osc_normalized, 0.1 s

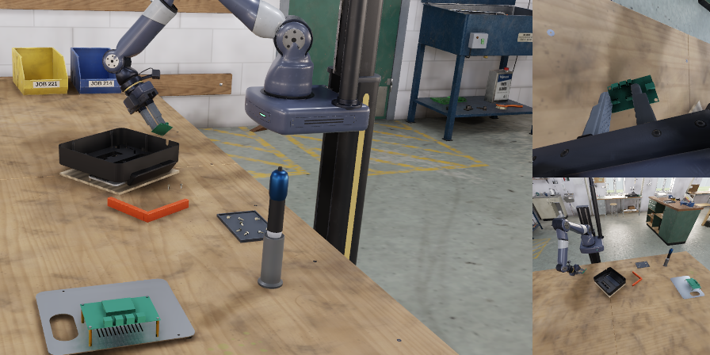R 439 -74 46, -44 49 -75, -24 74 62, 29. Base. Camera 1053 1991 664, -40 -85 -33, -91 40 8

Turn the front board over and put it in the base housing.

[0.014, 0.005, 0.003, 0.080, -0.107, 0.063, 0.56, 0.000, 0.000, 0.000]
